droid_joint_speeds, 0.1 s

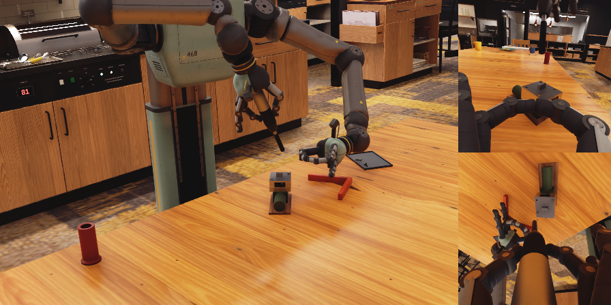R joints 112 34 -106 100 -59 30 -69, 528 -49 262, -8 43 -90, -61 -74 -30, 25, tips 0 -22 144, 23 78 145, 0 20 146, -23 77 145. L joints 45 54 -87 90 8 47 143, 514 90 97, 17 -98 0, -98 -17 0, 0, tips 0 8 129, 23 -89 140, 0 -5 129, -23 -91 138. Torso joints 702. Base. Camera 1766 -872 660, -82 47 -32, 51 86 -6

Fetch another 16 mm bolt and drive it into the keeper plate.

[-0.13, -0.36, 0.18, -0.12, 0.12, -0.12, 0.28, 0.92, 0.000, 0.000, 0.000, 0.000, 0.000, 0.000, 0.000, 0.000, 0.000, 0.000, 0.000, 0.000, -0.05, 0.00, 0.05, -0.01, 0.01, 0.04, 0.09, 1.00, 0.000, 0.000, 0.000, 0.000, 0.000, 0.000, 0.000, 0.000, 0.000, 0.000, 0.000, 0.000, 0.000, 0.000, 0.000, 0.00]
